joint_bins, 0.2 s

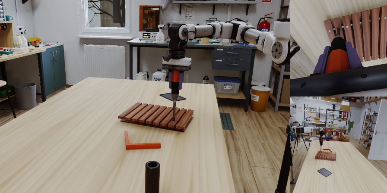R joints 73 97 -86 122 -82 89 -28, 643 -81 202, 0 0 -100, 97 -23 0, 31. Torso joints 656. Base. Camera 604 1042 494, 14 -95 -29, -99 -15 1

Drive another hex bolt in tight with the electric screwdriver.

128 128 128 127 128 128 128 0 128 128 128 128
